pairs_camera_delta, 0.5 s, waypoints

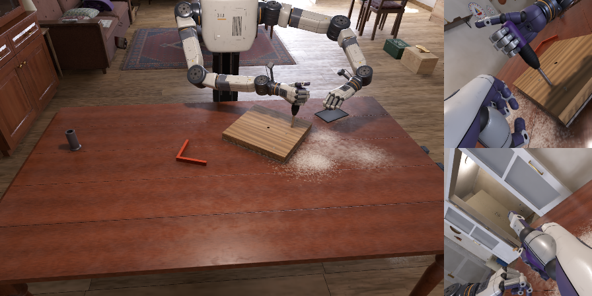R 387 -249 1330, 100 -7 6, 9 59 -80, 0, tips 68 94 79, 22 45 80, 5 42 79, -11 37 76, -29 48 79. L 478 -169 1408, -36 84 40, 76 2 65, 6, tips 17 -32 107, 18 -62 107, 7 -44 75, -10 -40 66, -21 -39 60. Base. Camera 856, 0 -78 -62

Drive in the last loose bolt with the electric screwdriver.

R: position x=-1 y=+6 z=+3 rotation rx=+0.4 ry=+0.3 rz=+0.0 thumb thumb_x=-3 thumb_y=+1 thumb_z=+0 index index_x=+0 index_y=+0 index_z=-5 middle middle_x=+0 middle_y=+0 middle_z=-5 ring ring_x=+0 ring_y=+1 ring_z=-5 little little_x=+0 little_y=-1 little_z=-2 | L: position x=+0 y=+1 z=+0 grip=+1 thumb thumb_x=+0 thumb_y=+0 thumb_z=+0 index index_x=+0 index_y=-1 index_z=+0 middle middle_x=+0 middle_y=+0 middle_z=+0 ring ring_x=+0 ring_y=+0 ring_z=-1 little little_x=+0 little_y=+0 little_z=+0 | base forward=+0 left=+0 turn_left=+0.0
